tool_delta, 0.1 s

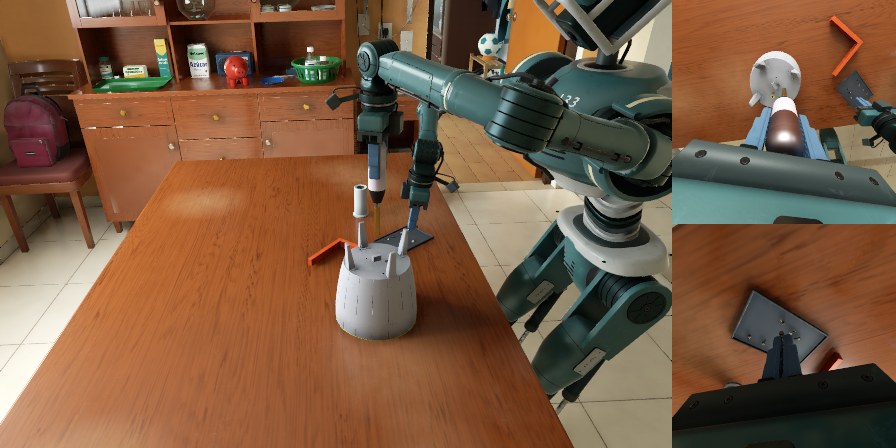R 190 656 1189, -13 99 1, -10 0 -100, 2. L 73 376 911, 1 100 1, 35 -1 94, 36. Base. Camera 716, -1 48 88, 100 3 0

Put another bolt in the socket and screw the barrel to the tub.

R490527485503505530498 L500500499500500500464
